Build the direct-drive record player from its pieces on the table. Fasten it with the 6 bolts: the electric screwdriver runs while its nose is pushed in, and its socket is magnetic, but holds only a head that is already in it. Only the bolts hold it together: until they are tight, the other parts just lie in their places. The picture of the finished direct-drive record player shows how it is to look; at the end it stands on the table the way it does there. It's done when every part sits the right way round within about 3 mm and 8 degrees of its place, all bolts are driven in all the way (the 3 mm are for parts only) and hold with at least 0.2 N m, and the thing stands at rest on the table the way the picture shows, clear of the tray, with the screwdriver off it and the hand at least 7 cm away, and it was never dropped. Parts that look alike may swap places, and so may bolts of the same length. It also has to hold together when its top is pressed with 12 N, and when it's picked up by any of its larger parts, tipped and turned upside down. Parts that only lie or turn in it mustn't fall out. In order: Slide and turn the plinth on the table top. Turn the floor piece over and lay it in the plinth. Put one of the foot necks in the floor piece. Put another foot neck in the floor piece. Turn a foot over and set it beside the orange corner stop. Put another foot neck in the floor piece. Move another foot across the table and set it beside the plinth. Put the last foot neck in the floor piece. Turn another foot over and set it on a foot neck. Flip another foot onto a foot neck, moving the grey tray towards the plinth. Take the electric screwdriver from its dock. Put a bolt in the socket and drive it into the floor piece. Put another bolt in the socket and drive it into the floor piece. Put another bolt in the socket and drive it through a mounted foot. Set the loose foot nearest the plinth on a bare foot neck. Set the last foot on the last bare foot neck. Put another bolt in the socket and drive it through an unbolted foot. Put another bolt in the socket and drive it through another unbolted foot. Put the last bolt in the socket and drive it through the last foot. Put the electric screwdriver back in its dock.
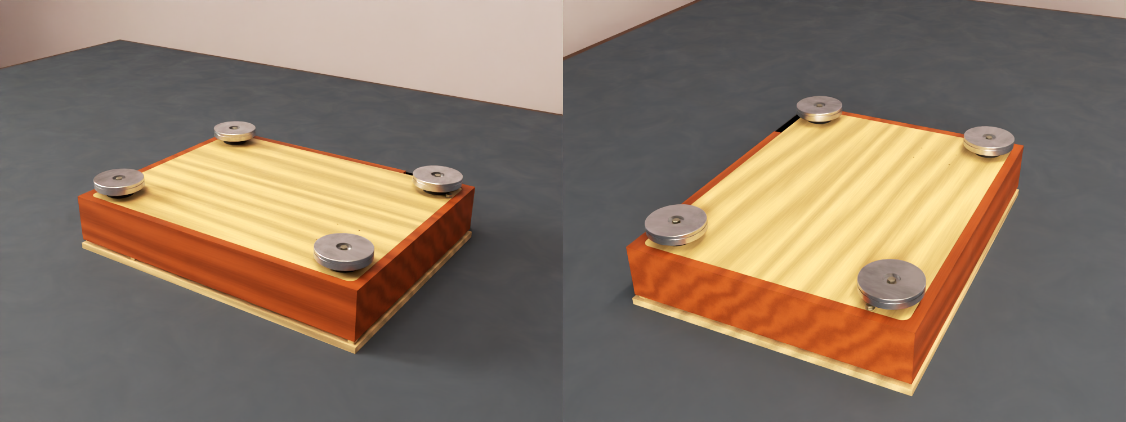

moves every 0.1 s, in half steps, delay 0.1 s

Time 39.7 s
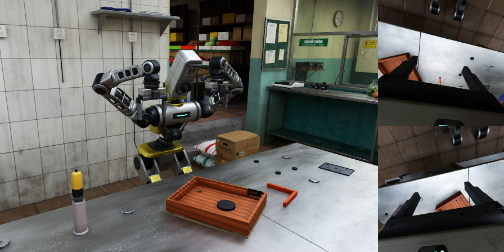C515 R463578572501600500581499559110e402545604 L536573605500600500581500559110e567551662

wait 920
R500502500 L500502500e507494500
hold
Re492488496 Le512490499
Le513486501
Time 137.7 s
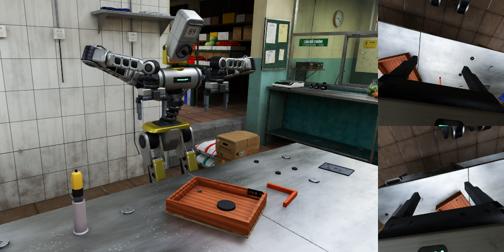C515 R463578572501600500581499558110e395513595 L537573605500600500581500559110e582523661

R497500485498516494500
R493502476499528491500
R491504465498538487500
R487506456500548483500e472532509
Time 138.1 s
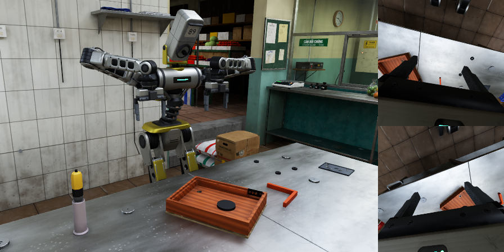C515 R462578567507600499591494542110e392517596 L537573605500600500581500559110e582523661

R485510450503556479500
R484516444503564476500e471550510
R484524441508570476500
R486532440513574472500
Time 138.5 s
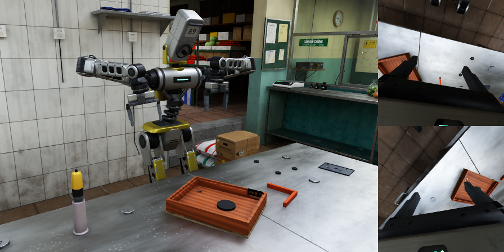C515 R458581555523597495597477495110e385528598 L537573605500600500581500559110e582523661

R493542440516576470500
R504554442521578471500e497580495
R518562444527578472500e508586487
R533570449531576472500e521590481
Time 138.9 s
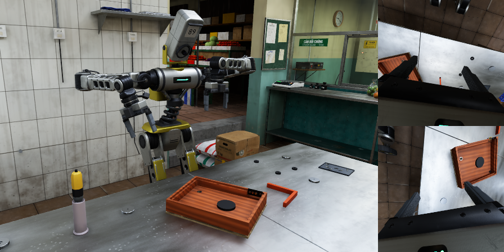C515 R459593543541591492570464438110e384546597 L537573605500600500581500559110e582523661

R555572453533570473500e535584474
R574576462535566477500e549580469
R592568469535560481500e563566465
R608562478535554484500e575556461
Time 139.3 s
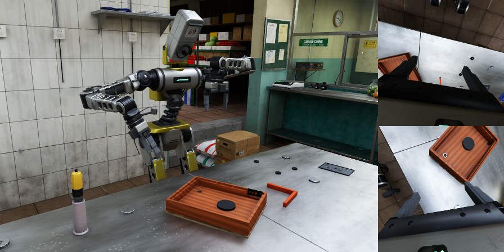C515 R474609534553585493524477406110e395564590 L536573605500600500581500559110e582523661

R621552483531550489500e585544457
R629542488528544491500e592530457
R630528492523540494500e596516460
R629514498518536498500e596502464
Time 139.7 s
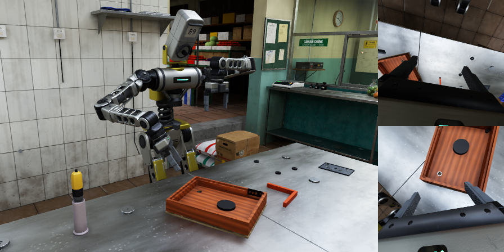C515 R502618531556583493490498400110e415571580 L537573605500600500581500559110e582523661

R623502499512532499500e595490470
R614492498507528500500e591480475
R604484497503526501500e585474479
R592478496500524500500e576470485
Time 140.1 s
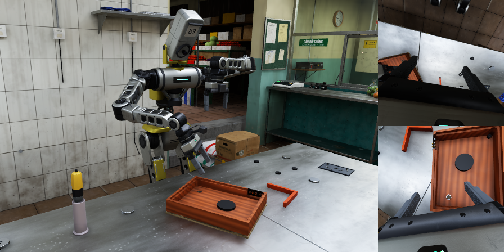C515 R527617531553583487469505405110e436567574 L537573605500600500581500559110e582523661

R579472495497520499500e565468490
R564472495494516499500e556468494
R553474496494514499500
R542476494494512499500e538476499
